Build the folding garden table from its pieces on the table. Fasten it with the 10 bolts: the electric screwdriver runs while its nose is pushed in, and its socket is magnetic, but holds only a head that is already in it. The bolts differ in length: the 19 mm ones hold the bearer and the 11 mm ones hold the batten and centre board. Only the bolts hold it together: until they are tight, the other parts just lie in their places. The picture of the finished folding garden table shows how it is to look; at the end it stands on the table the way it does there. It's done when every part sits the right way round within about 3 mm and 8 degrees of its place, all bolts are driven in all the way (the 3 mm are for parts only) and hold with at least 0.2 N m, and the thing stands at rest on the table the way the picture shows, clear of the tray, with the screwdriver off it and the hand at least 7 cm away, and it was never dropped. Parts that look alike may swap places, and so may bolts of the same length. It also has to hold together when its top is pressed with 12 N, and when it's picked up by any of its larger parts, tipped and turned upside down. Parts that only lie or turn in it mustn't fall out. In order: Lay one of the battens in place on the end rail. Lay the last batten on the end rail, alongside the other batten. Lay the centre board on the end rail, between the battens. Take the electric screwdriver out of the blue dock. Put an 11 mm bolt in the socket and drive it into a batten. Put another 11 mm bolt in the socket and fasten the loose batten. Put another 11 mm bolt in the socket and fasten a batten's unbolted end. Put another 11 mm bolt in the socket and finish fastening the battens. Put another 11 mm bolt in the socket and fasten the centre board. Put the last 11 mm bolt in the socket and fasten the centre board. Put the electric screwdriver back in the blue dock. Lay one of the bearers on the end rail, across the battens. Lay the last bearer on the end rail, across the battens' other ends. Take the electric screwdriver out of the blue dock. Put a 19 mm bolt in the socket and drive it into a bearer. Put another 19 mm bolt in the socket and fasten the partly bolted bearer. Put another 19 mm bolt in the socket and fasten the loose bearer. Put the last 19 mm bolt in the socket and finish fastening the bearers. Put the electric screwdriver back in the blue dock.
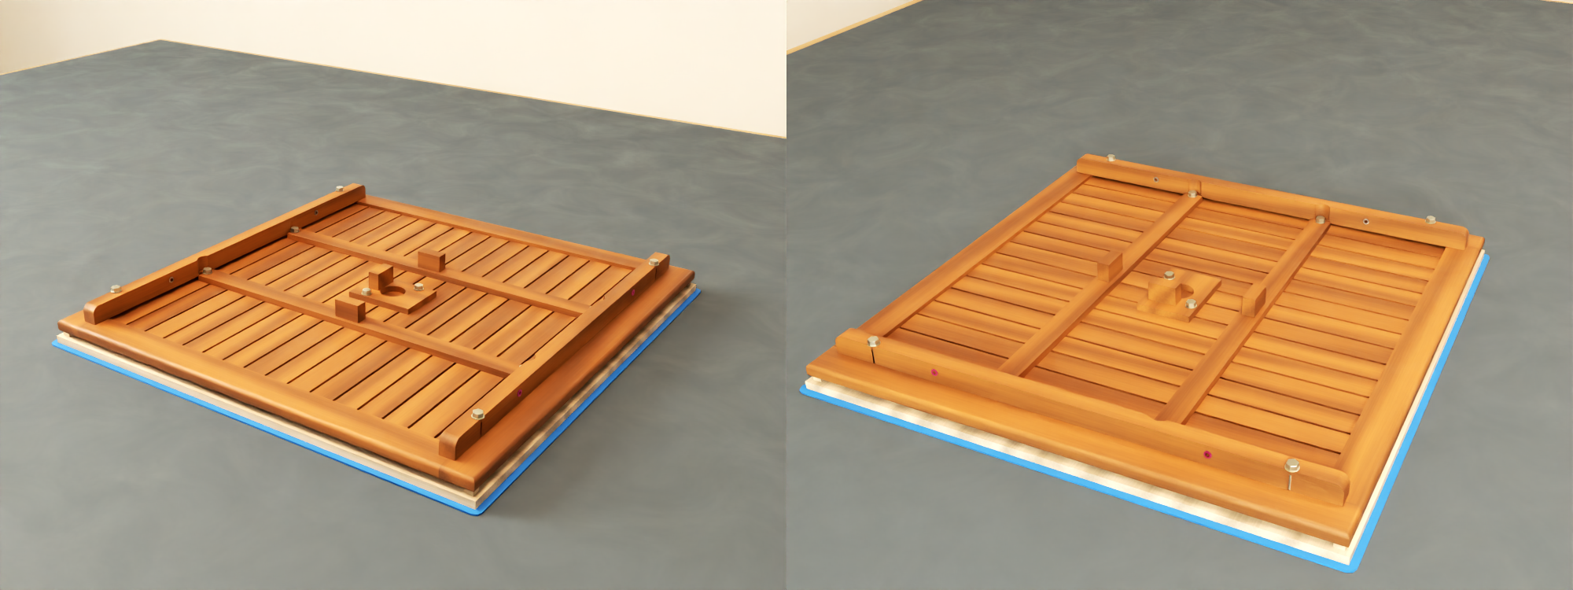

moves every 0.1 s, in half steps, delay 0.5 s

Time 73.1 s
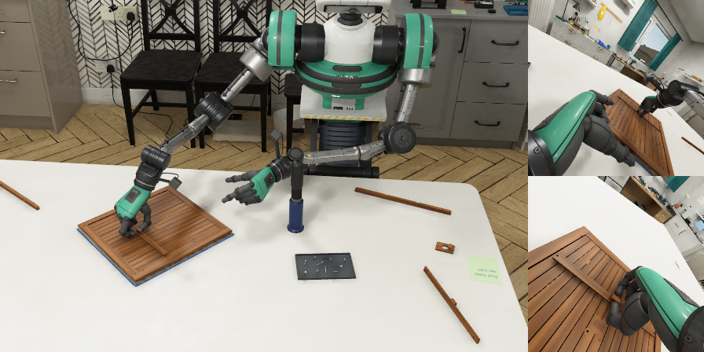C532 R411751576500600505431504427007t518531607i518560608m506545563r490543556l479542551e459703671 L473733604405531501503507600072t515512623i515394624m506456575r490460566l478461560e600717650

Rm500500502l500500501
Rt499502499
R502500501m500499501
hold
